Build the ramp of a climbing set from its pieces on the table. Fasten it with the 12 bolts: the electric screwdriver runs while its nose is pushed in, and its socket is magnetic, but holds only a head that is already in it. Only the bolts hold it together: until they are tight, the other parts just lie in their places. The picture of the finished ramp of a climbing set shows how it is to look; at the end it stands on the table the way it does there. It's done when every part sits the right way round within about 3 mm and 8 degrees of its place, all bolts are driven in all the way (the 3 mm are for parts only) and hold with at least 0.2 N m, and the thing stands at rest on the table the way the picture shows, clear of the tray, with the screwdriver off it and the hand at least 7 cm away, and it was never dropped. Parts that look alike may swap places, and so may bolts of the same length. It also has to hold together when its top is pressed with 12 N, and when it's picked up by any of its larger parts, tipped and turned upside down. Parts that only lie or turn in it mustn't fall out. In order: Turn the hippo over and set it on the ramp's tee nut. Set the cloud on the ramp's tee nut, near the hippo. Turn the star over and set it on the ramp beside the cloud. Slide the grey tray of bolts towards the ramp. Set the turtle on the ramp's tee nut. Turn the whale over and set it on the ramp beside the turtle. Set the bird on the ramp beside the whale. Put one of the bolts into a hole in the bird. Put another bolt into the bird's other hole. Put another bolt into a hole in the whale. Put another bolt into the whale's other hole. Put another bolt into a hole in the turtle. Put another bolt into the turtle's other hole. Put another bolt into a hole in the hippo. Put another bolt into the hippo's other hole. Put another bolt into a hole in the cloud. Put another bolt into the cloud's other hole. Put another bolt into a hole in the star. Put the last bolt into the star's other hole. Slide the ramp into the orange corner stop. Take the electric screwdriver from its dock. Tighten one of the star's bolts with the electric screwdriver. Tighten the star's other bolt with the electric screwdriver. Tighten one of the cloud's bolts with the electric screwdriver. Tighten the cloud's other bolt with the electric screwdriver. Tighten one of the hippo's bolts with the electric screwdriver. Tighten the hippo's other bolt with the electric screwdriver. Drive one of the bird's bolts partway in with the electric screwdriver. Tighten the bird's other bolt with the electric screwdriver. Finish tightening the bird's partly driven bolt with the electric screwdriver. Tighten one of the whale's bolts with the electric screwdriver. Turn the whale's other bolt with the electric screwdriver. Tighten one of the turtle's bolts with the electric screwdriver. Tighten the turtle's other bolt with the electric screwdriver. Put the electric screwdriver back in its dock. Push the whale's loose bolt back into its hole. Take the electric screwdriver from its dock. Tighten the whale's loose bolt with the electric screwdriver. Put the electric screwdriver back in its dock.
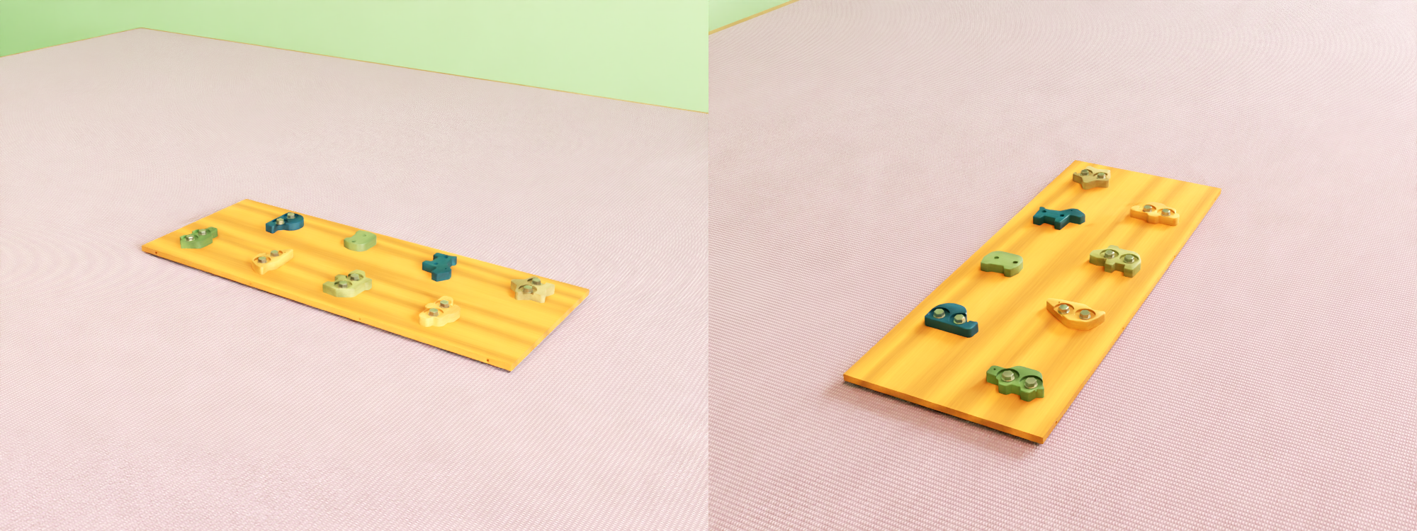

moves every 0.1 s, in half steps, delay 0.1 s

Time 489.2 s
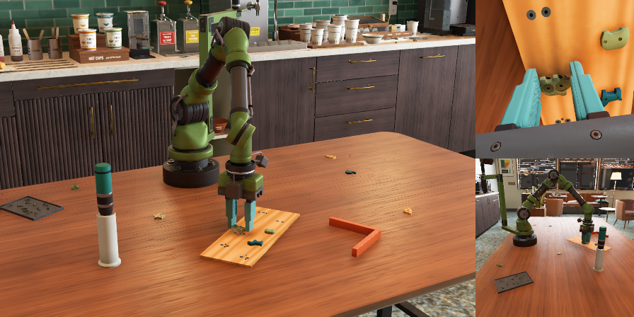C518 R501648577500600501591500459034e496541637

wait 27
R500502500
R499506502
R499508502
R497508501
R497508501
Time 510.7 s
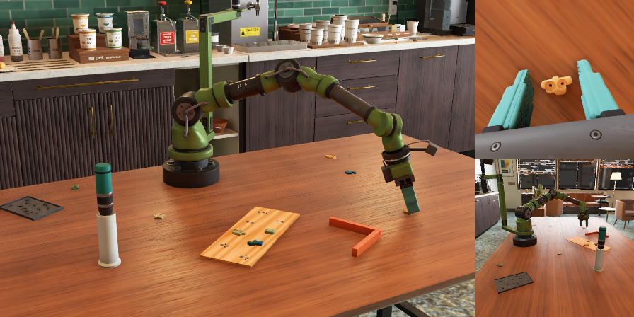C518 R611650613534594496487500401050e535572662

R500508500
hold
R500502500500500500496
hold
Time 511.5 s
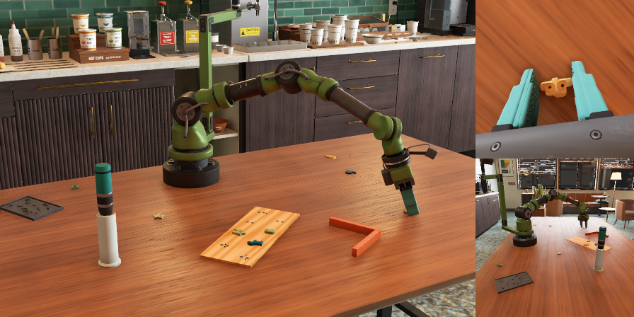C518 R611651613534594495487500401035e535573662

R500500500500500500496
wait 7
Re496492491
hold
hold
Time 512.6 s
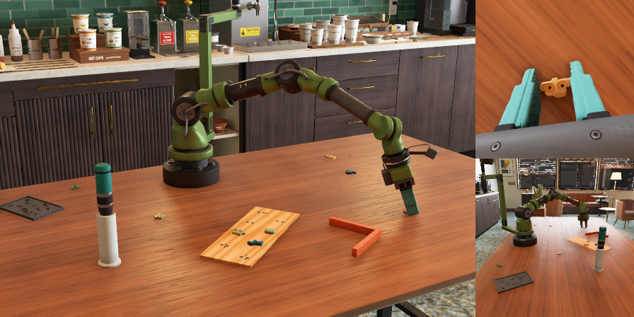C518 R611652613534594495487500401035e535572661

R500500500
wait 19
R500496500
R498492499
R493484496
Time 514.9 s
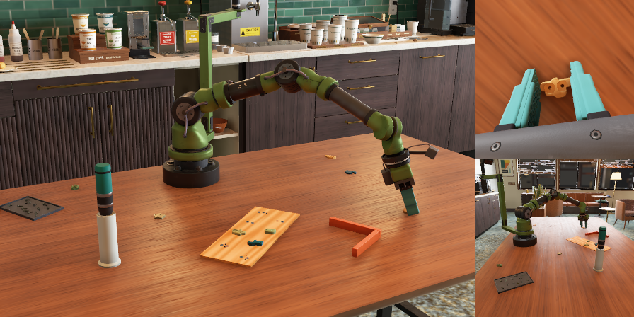C518 R611651613534594495487500401035e534572661

R485478495499496502500
R470474488497490505500
R453474479496484507500
R430478470497478510500
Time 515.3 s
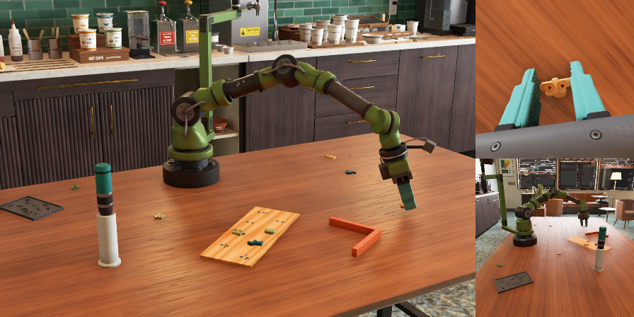C518 R608647611533594496490499400035e533568661

R413484463496474512500
R403488461496470513500
R400492459496468513500
R402494460498468513500
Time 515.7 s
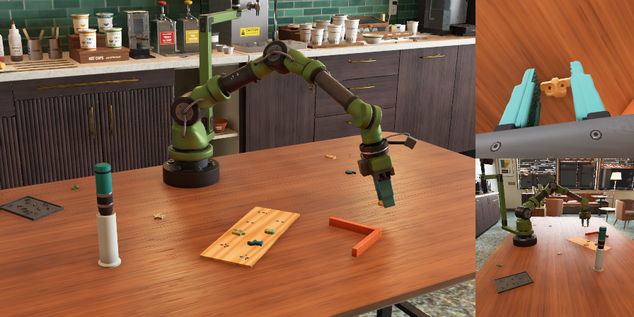C518 R587643603525597499513495401035e524555656

R403494461501470512500
R406496460502470510500
R410496457503470508500
R408494456504470506500
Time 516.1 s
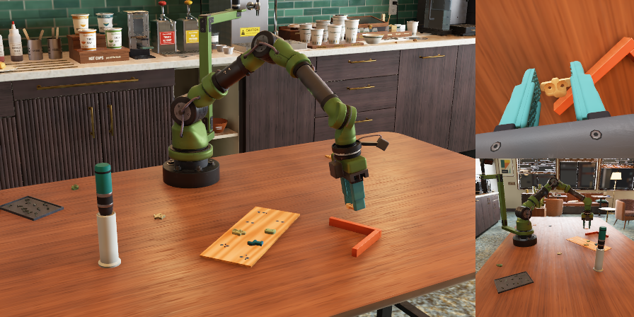C518 R568642595518598503533497406035e519551651

R406494460506470505500
R404494459507470504500
R407496458506470501500
R408498456506472501500
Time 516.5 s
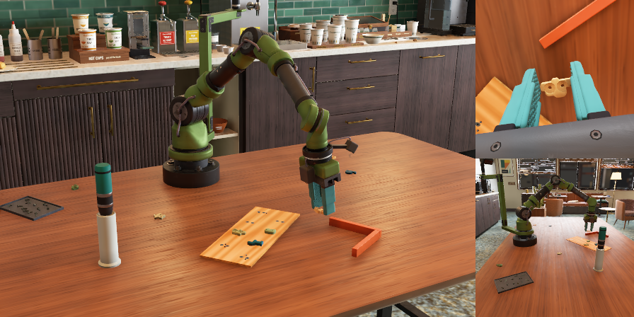C518 R548640586514599510554502416035e510548642

R407500458507472499500
R408500461508470497500
R410500462507470495500
R408500461507472495500
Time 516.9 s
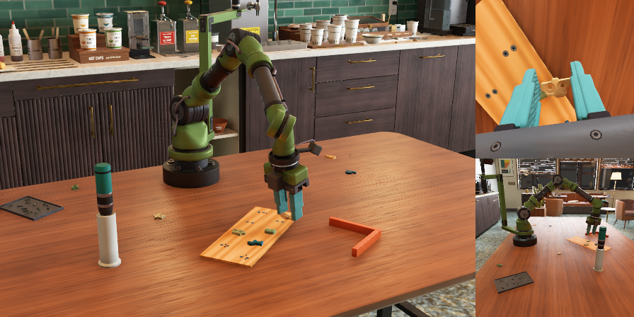C518 R525640576512597519573505432035e499548630

R408502461508472493500
R410506460507474490500
R417510461507476490500
R427514466506478492500
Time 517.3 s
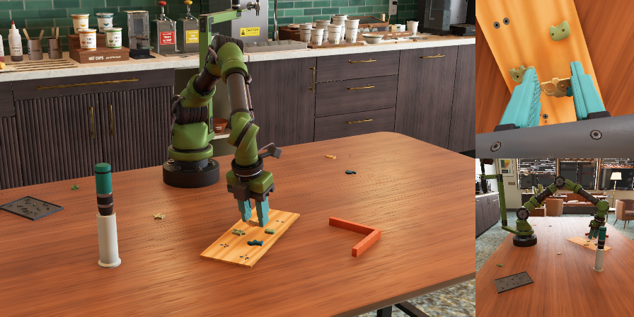C518 R505641567513595527586503448035e488553620

R441518475504482493500
R461518485503490495500
R478518491501494498500
R491514496
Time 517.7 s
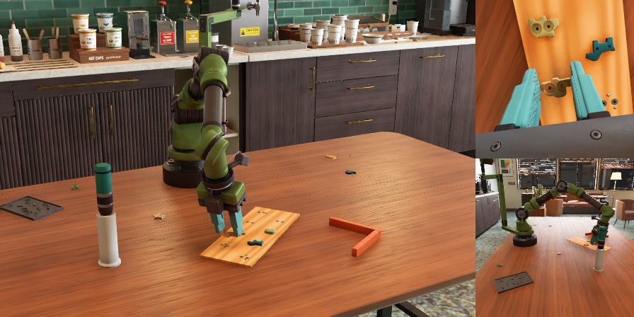C518 R493644562515594532591500458035e483558615

R496510498
hold
hold
R502500501
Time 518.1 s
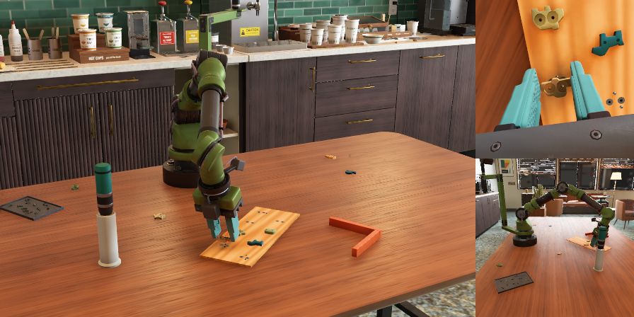C518 R492646562514594532591500459035e483558614

hold
hold
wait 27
R500502500
R500506500
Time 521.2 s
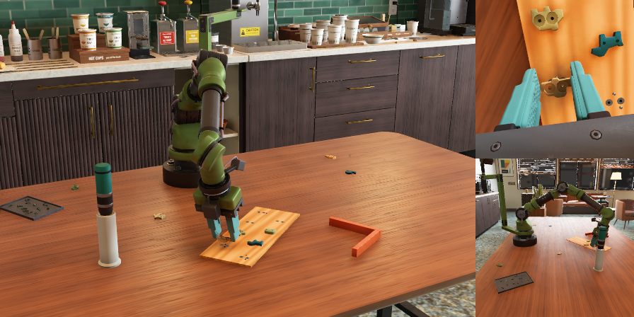C518 R493646562514594531591500459035e483558614

R500508500
R502508501
R502508501
R502508501
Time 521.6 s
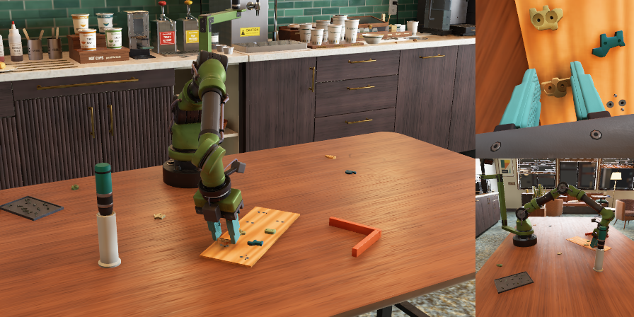C518 R493648562514594531591500459035e483559614

R500508500
R500506500
R500504500
R500504500
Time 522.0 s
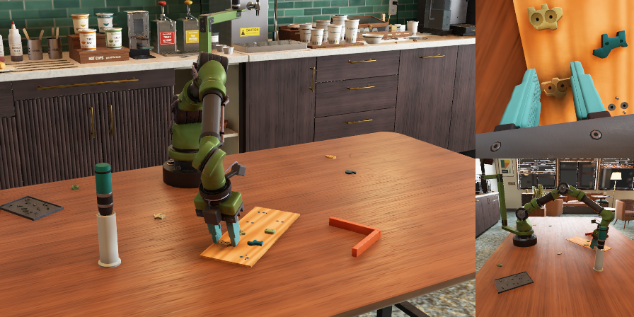C518 R493649562514594532591500459035e483560614

R500504500
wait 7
R500500500
hold
R500500500501500498515
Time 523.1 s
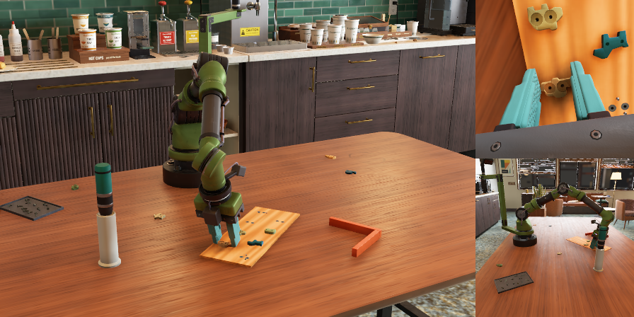C518 R493650562514594532591500459035e483560614

R501500498501500498511
hold
R500500500
hold
